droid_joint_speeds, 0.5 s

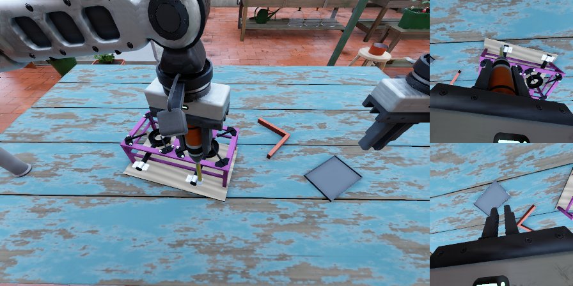R joints 63 72 -45 126 96 -111 53, 332 -302 221, 0 -1 -100, 1 100 -1, 13. L joints 96 24 -82 117 100 -97 78, 327 37 222, 0 0 -100, 28 96 0, 34. Torso joints 367. Base. Head 0 50. Camera 117 0 475, 64 0 -77, 0 -100 0

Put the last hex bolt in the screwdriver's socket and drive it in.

[0.00, 0.00, 0.00, 0.00, 0.00, 0.00, 0.00, 0.88, -0.02, 0.00, -0.01, 0.00, -0.02, 0.01, 0.00, 0.78, 0.000, 0.000, 0.000, 0.000, 0.00, 0.00]
